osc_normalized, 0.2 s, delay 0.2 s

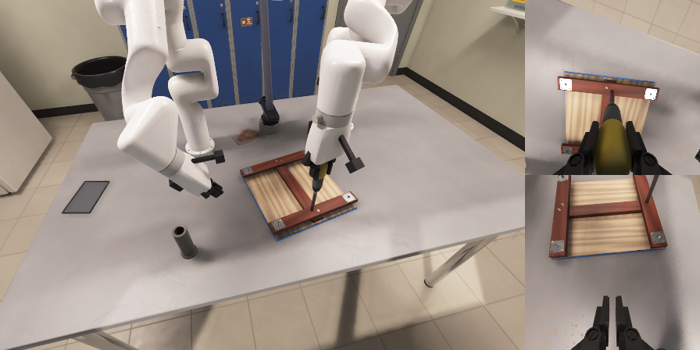R 445 -279 127, -5 54 -84, 100 9 -1, 8. L 520 12 218, 0 -1 -100, 31 -95 1, 34. Camera 940 -231 658, -69 14 -71, 22 98 -2

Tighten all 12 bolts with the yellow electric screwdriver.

[0.000, 0.000, 0.000, 0.000, 0.000, 0.000, 0.80, 0.012, -0.051, 0.101, 0.000, 0.000, 0.000, 1.00]
